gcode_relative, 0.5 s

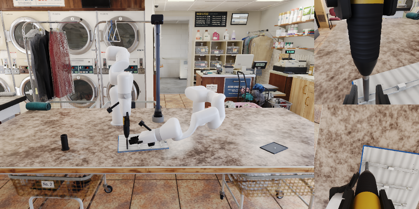R 530 -191 189, 0 1 -100, -95 -31 0, 36. L 536 -149 71, -16 -94 -31, -98 17 -1, 26. Camera 1715 -6 627, -96 0 -27, 0 100 0

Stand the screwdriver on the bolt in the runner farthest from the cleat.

T1 G91 G1 X0.0 Y0.0 Z0.0 A0.0 B0.0 C0.0 S25.9
T2 G91 G1 X-4.9 Y-23.9 Z-4.4
